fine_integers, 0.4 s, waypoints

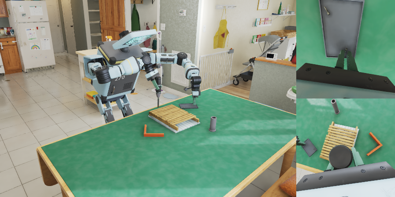R 546 2 268, 46 22 -86, 43 -91 -1, 36. L 524 427 21, 0 0 -100, -71 70 0, 10. Base. Camera 1716 -1017 804, -73 57 -37, 62 78 0
54631,210,26751,-28460,-6330,-7879,3647,52443,42715,2117,-12156,28951,60,950,0,0,0

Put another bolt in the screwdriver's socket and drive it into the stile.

54589,200,26880,-28455,-6330,-7897,2637,52462,42604,1717,-12153,28947,57,975,18,0,-1
